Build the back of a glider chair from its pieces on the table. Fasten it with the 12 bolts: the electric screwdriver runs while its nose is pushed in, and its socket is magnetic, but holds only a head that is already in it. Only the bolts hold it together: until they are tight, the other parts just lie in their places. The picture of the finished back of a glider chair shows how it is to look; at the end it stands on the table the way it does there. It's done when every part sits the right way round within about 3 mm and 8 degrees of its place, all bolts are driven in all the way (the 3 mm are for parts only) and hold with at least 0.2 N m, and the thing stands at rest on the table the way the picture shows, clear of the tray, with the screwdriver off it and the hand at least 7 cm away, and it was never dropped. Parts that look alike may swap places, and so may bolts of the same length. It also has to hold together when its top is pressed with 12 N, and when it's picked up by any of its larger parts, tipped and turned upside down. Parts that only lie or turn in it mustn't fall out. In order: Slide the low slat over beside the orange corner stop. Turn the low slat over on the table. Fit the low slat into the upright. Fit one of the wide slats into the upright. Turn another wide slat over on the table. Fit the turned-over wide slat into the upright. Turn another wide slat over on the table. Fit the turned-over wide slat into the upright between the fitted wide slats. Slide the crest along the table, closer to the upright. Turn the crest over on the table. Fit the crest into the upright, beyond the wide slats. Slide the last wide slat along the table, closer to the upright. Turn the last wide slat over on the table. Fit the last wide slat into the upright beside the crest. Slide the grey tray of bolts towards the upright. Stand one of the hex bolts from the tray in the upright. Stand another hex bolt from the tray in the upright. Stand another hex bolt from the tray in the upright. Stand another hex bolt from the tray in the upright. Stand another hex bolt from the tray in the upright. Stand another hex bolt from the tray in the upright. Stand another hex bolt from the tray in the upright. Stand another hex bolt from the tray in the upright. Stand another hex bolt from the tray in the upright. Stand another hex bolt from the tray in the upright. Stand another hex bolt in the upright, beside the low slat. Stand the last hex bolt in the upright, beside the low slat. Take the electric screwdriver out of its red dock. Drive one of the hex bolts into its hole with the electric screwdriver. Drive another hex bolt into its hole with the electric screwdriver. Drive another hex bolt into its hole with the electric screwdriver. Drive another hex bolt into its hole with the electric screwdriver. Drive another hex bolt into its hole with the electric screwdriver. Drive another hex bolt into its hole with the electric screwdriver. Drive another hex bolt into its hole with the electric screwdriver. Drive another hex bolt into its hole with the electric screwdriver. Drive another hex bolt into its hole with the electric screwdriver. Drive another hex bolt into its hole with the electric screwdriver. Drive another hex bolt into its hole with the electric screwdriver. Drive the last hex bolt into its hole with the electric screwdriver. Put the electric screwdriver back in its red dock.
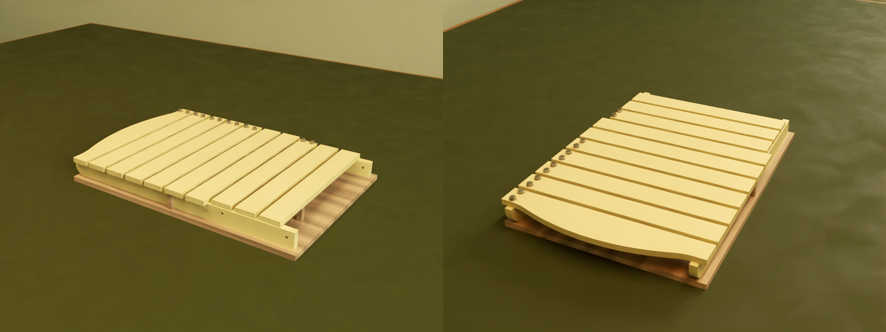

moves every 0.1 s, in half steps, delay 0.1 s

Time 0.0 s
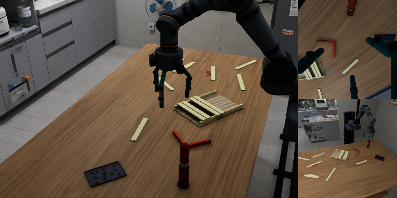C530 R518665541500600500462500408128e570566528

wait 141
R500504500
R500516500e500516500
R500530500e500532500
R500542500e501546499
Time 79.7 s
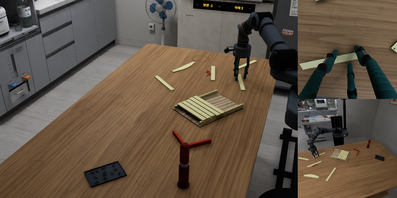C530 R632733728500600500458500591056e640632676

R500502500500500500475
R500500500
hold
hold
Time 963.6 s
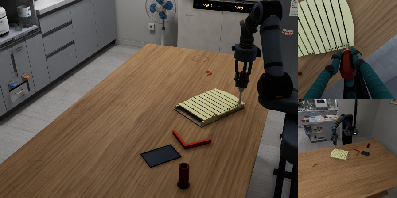C530 R613699638501600502541498591032e616596586

R499514499
hold
hold
R500514500
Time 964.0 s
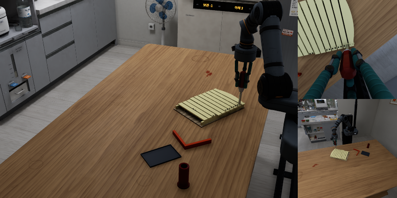C530 R613700638501600502541497591032e616596586

hold
hold
hold
hold
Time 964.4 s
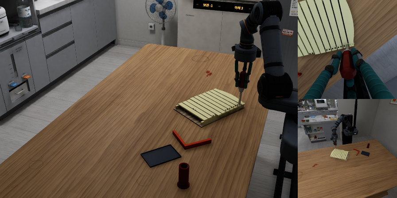C530 R613700638501600502541498591032e616596586

R500514500
hold
hold
R499514499
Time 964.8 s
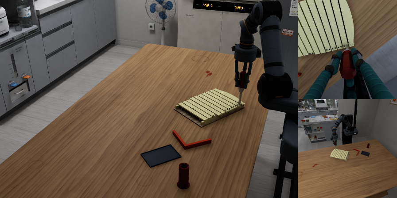C530 R613700638501600502541498591032e616596586

hold
hold
R500516500
R500514500
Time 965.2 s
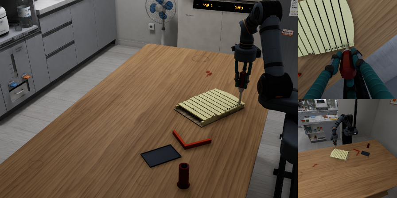C530 R613700638501600502541497591032e616596586

hold
hold
hold
hold
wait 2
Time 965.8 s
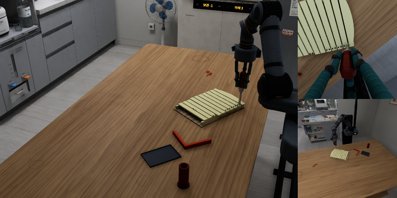C530 R613700638501600502541498591032e616596586

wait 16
R499512499
R499510499
R499504499
R499498501497500500500
R496498504494500497500
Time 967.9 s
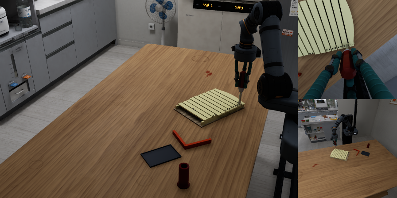C530 R613699638502600502541498591032e616596586

R493500507492500494500
R491502511487500493500
R488502514486500491500
R490502515486500491500
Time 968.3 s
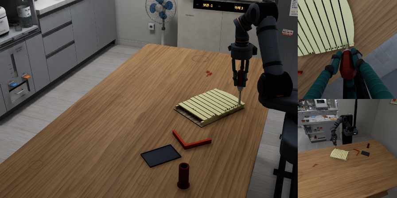C530 R612699641507600494541503591032e614599591

R490502515487500493500
R491504517487500493500
R488504517487500493500
R490502518489500491500
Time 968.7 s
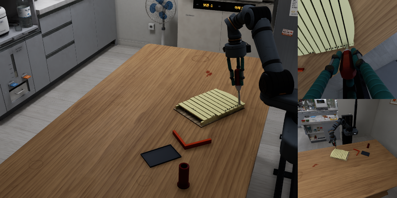C530 R609700644515597482542510590032e611606602

R490502515490500493500
R493502513493500496500
R494500508494500497500
R494498505497500497500
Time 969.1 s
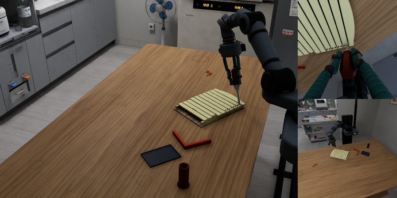C530 R608700646521594474542515589032e609613610

R496494504499500499500
R497490500497500500500
R499488499
R499486499
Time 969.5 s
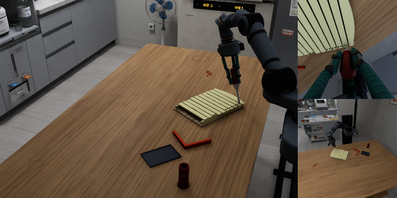C530 R607699647522594473542516589032e608615612

R494482497
R483480491501500501500
R471482484506500503500
R450488473508500506500
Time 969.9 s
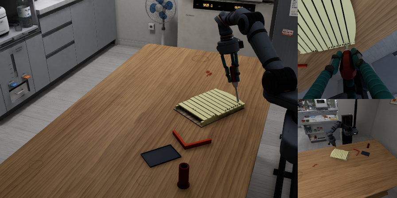C530 R605696646521594474542515589032e608614611

R434494466510500507500
R426496463513500507500
R426496463514500509500
R426496460512500510500
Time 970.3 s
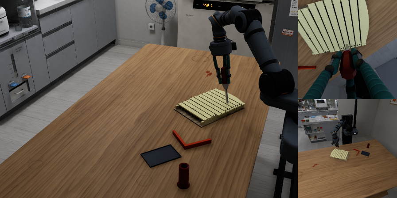C530 R590695639515597482542510590032e602608601

R426496460512500510500
R425498461514500509500
R423498460514500509500
R423496460511500509500
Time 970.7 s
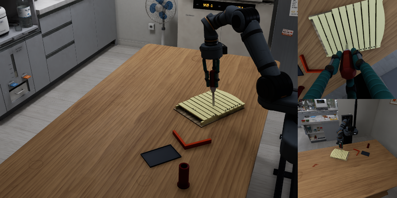C530 R574695630508599492541504591032e595603588

R428496461511500509500
R440500469510500507500
R455502476508500506500
R475504488504500504500
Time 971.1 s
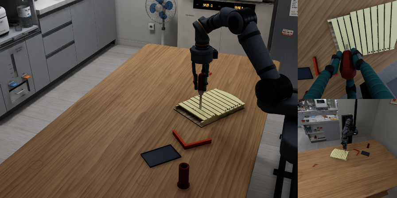C530 R560695623503600500541499591032e589601578

R489504497
hold
R500500500
hold
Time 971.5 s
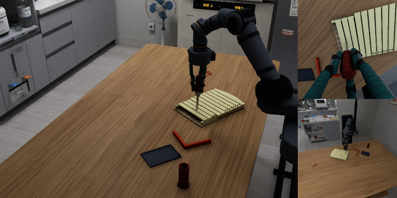C530 R557696622501600501541498591032e588601576

hold
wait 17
R500498503
R497500506
R496502507
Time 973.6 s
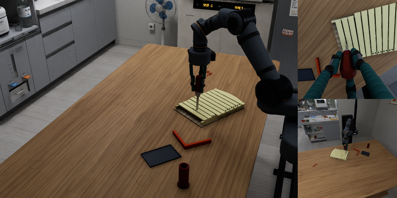C530 R557696622501600501541498591032e588601576

R494502508
R494502508501500501500
R494502505
R496504504
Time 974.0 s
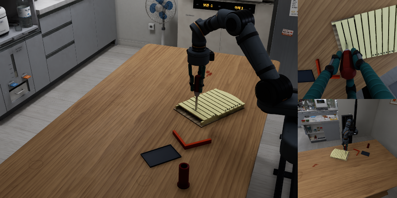C530 R556697624501600501541498591032e587603578

R497504503
R501504501
R501504501
R501506499
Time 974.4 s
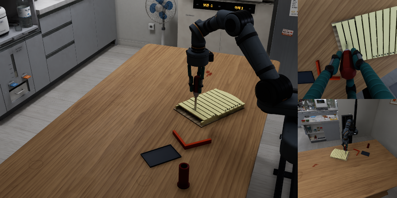C530 R556698625501600502541498591032e587603578

R500508500
R500508500
R500508500
R501508499
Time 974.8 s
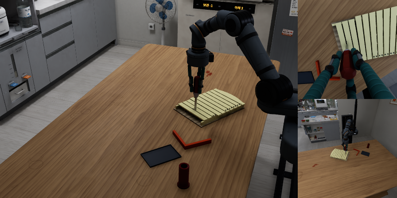C530 R556699625501600502541498591032e587604578

hold
hold
hold
R500508500
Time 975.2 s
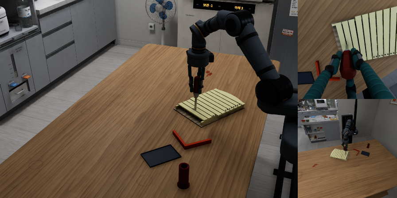C530 R556699624501600502541498591032e587603578

hold
hold
hold
hold
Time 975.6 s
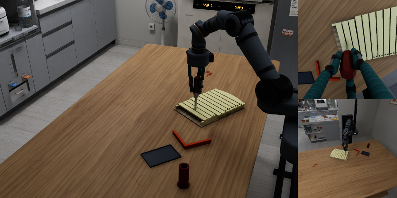C530 R556699625501600502541498591032e587604578

hold
R499504499
R499502499
R499498499
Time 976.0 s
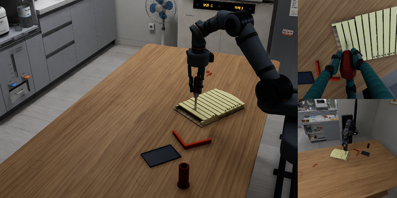C530 R556699625501600502541498591032e587604578

R501494499
R501490499
R501484501
R500482500
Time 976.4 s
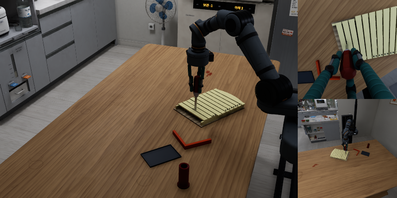C530 R556698624501600502541498591032e587603578

R501484499
R502488496
R504490493
R507492490
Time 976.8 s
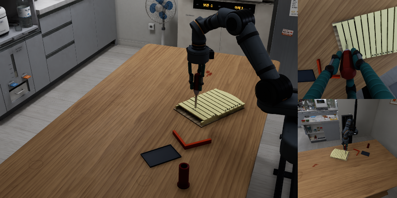C530 R556695624501600502541498591032e588602577

R506494492
R504498493499500499500
R504500496
hold
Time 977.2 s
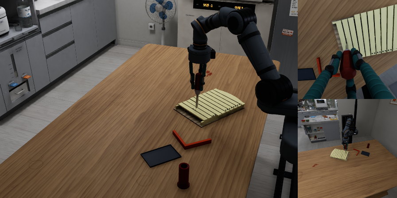C530 R557694622501600502541498591032e588601576

hold
hold
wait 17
R500500500
R499502501
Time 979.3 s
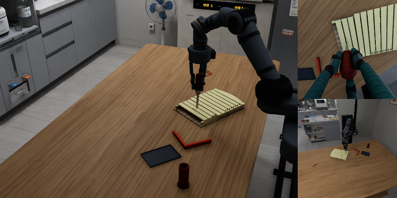C530 R557694622501600501541498591032e588601576

R496504504
R494504505
R494508508
R494508508
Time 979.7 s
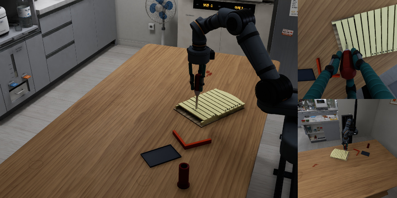C530 R556696623502600501541498591032e588602577

R496506507
R497506503
R499506501
R500506500
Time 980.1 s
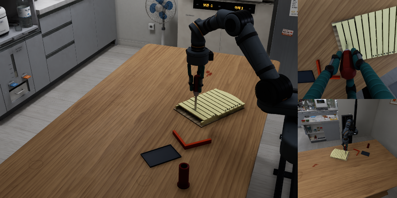C530 R555698625502600501541498591032e587603578

R501504499
R501504499
R500504500
R500508500
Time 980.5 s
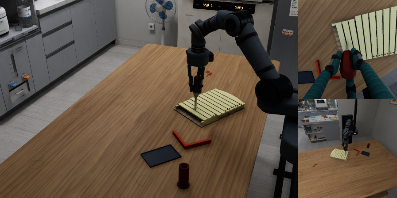C530 R556698625501600502541498591032e587604578

hold
R500508500
R500508500
hold
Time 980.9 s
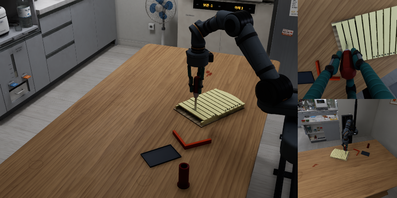C530 R556699625501600501541498591032e586604579

hold
hold
hold
hold
hold
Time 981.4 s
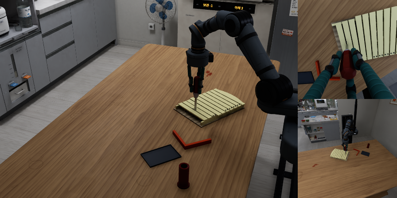C530 R556699625501600501541498591032e586604579

hold
hold
R500504500
R499500499
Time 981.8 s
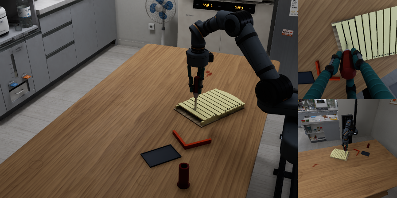C530 R556699625501600502541498591032e586604579

R499494499
R500488497
R501478499
R503470500
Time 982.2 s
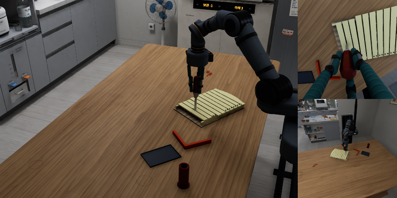C530 R555698624502600501541498591032e587604578

R508472503
R520478506
R538484511
R558490517
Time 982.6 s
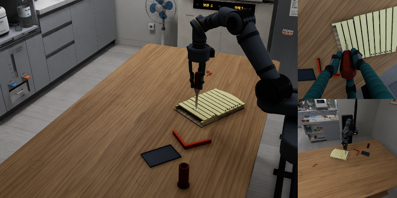C530 R557693625501600501541498591032e589601578

R572496520
R579500522
R581500522
R583498524
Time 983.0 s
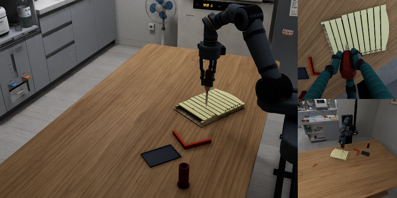C530 R572692629501600502541498591032e596598579

R583498524
R580500521
R580500521
R581500522
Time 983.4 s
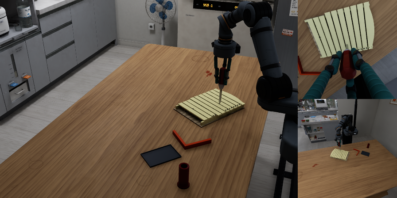C530 R589692634501600501541498591032e605596581

R583498524
R581496525
R572498520
R559502516
